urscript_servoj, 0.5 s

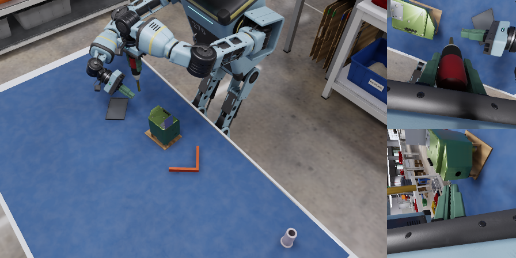R joints 86 22 -80 58 -43 75 -23, 523 -30 166, -37 81 -45, 47 -26 -85, 2. L joints 118 10 -81 79 -83 102 82, 500 8 357, 0 1 -100, 21 -98 -1, 37. Torso joints 464. Base. Camera 1013 1024 1329, -40 -48 -78, -78 63 1
servoj([1.5067, 0.3924, -1.4030, 1.0184, -0.7592, 1.3080, -0.4010]) # right
rq_move(251) # right
servoj([2.0591, 0.1717, -1.4177, 1.3748, -1.4536, 1.7810, 1.4359]) # left
rq_move(168) # left
set_torso([0.464])
set_base([0.000, 0.000, 0.0000])

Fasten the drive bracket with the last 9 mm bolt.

servoj([1.4093, 0.4553, -1.3007, 1.1631, -0.7883, 1.1784, -0.7051]) # right
rq_move(255) # right
servoj([2.0622, 0.1709, -1.4161, 1.3746, -1.4521, 1.7837, 1.4370]) # left
rq_move(191) # left
set_base([0.000, 0.000, 0.0001])
